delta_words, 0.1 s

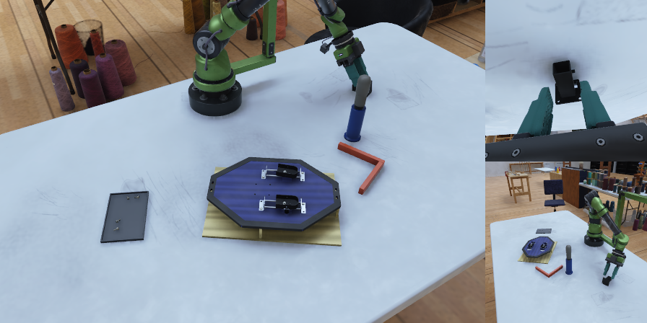R 375 722 1165, 47 82 -34, 58 0 81, 39. Camera 768, -1 68 73, 100 1 0

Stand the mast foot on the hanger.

R right 6 down 13 near 5 tipaway 0
